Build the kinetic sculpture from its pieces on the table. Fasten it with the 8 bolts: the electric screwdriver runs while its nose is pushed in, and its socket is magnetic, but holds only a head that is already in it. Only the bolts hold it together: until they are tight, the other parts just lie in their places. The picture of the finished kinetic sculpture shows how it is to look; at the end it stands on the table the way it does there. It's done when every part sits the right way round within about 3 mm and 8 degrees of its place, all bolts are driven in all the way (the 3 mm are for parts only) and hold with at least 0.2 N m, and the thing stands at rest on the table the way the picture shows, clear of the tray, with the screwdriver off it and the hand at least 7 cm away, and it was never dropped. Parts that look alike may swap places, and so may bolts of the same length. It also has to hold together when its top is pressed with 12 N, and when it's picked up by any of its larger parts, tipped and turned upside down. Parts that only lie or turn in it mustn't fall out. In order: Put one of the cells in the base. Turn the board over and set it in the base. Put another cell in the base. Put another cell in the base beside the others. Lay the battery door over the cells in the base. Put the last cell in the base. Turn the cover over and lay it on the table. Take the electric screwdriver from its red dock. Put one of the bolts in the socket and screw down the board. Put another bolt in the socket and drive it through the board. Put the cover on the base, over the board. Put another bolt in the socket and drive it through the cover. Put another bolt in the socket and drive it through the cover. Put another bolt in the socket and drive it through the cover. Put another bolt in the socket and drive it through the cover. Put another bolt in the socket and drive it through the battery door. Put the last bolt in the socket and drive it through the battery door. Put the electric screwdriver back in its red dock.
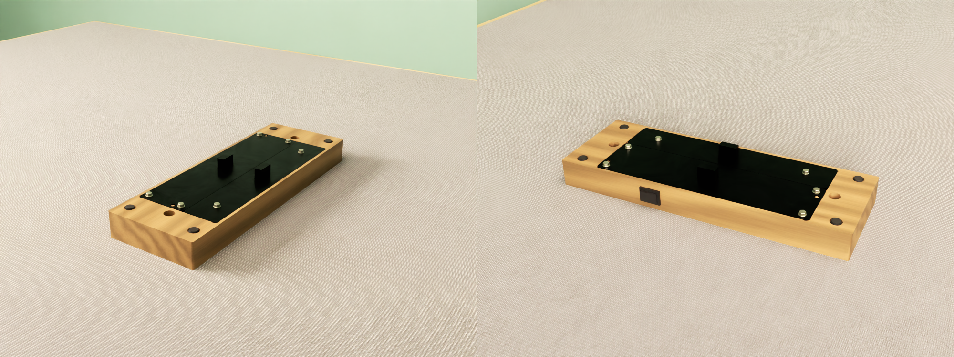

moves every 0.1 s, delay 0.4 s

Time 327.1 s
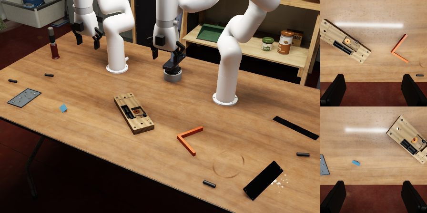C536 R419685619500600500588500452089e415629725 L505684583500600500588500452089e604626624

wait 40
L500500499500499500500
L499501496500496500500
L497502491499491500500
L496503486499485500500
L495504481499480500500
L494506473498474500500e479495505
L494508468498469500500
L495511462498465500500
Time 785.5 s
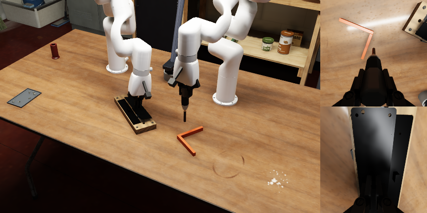C536 R474751598488599489411484457007e441629679 L526710561500600500423500564030e597625638

R502502501502500500500
R502502501501501499500
R501502500502500496500
R500503500504500492500
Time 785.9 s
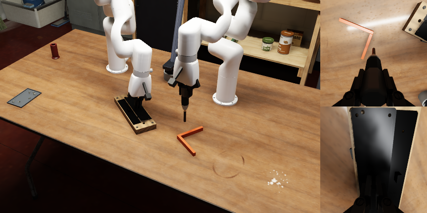C536 R473752599487599491411484457007e441629677 L526710561500600500423500564030e597625638

R500503499504500491500
R500503499503500493500
R500502500502500495500
hold
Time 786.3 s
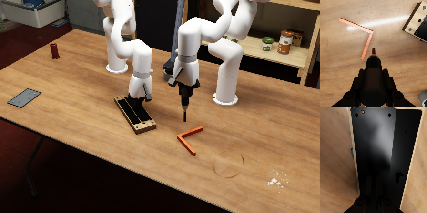C536 R474753599489599494411487457007e440630676 L526710561500600500423500564030e597625638

hold
hold
hold
hold
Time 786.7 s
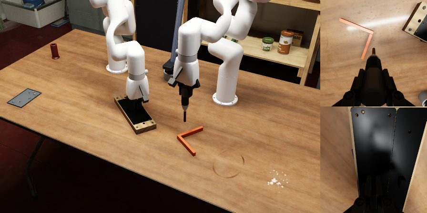C536 R473753598500600499410499456007e438630675 L526710561500600500423500564030e597625638

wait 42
R501501500500500500515
R501501500500500500511
hold
R500501500
hold
hold
R500499500
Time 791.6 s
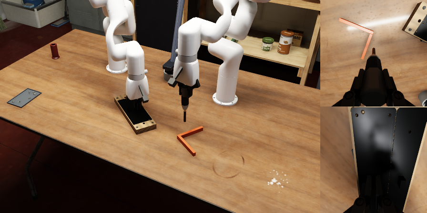C536 R473753598500600499410500456008e438630675 L526710561500600500423500564030e597625638

R500494500
R498487500501500500493
R488480500
R475477501500499500500
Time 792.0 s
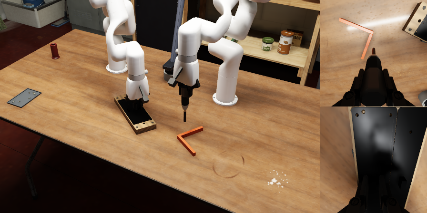C536 R473754598500600499410500456018e438630675 L526710561500600500423500564030e597625638

R462483503500495500500
R452492507500491500500
R445497508501489500500
R445497508500487500500
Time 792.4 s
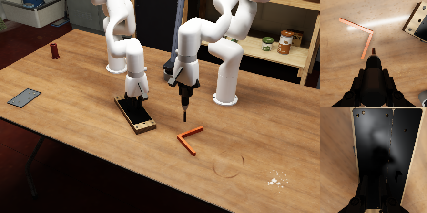C536 R472749599500600500410500456017e438628679 L526710561500600500423500564030e597625638

R447499509500486500500
R446501509500486500500
R443501509500486500500
R444501509500485500500
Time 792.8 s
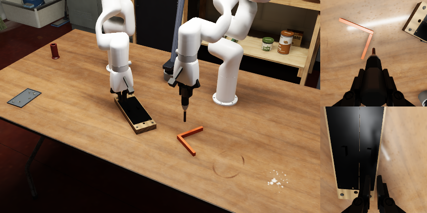C536 R452744601500600499416499446011e437625688 L526710561500600500423500564030e597625638

R445501510500486500500
R446501510501486500500
R447501509500486501500
R446502507500486501500
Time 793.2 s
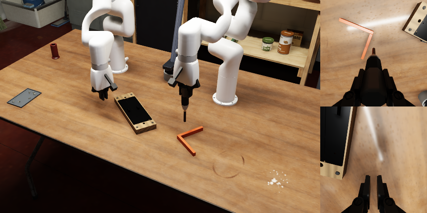C536 R430744605500600499428500430011e436624693 L526710561500600500423500564030e597625638

R448503506500486500500
R447502504500486500500
R448503505500486500500
R450503506500486501500
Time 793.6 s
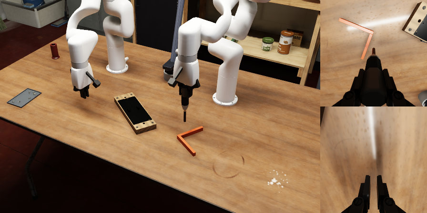C536 R406744609500600499445499417011e433624693 L526710561500600500423500564030e597625638

R448500508500486501500
R449498508500486500500
R447499509500486500500
R447502510500486500500
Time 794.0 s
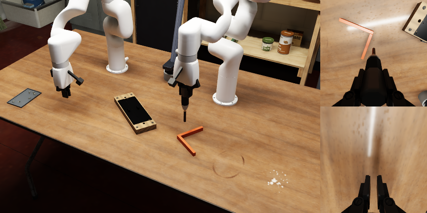C536 R384745612500600499463500407011e426626689 L526710561500600500423500564030e597625638

R445503508500486500500
R444504507500486501500
R448507506500486500500
R448511506500487500500
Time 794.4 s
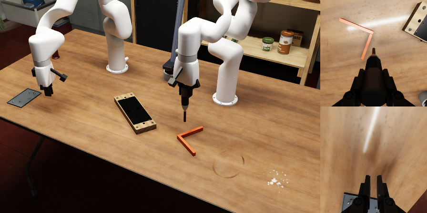C536 R362745616500600500484500401011e417629686 L526710561500600500423500564030e597625638

R452516506500491500500
R462520504500495501500
R476519502499497501500
R490516502
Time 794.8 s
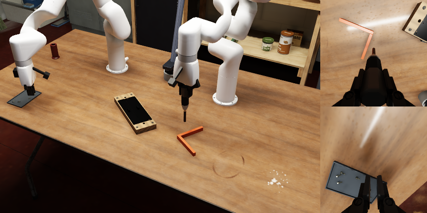C536 R339747619500600500505500400011e406635683 L526710561500600500423500564030e597625638

R498509500
hold
hold
hold
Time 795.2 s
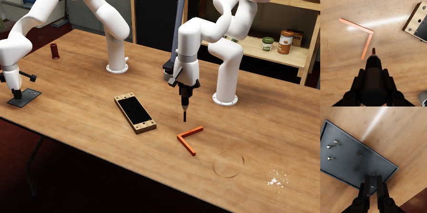C536 R323755621500600500515500401011e395643680 L526710561500600500423500564030e597625638

hold
hold
R500500500
hold
